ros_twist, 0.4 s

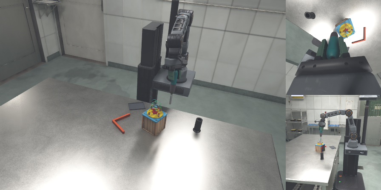R 112 -449 360, 16 -19 -97, -66 -75 4, 30. Base. Camera 270 -1441 872, -27 80 -54, 94 35 5

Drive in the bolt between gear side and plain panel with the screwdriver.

twist: {linear: {x: -0.013, y: -0.005, z: -0.076}, angular: {x: 0.07, y: -0.01, z: -0.04}}
gripper: {position: 0.000}
cmd_vel: {linear: {x: 0.000, y: 0.000}, angular: {z: 0.000}}
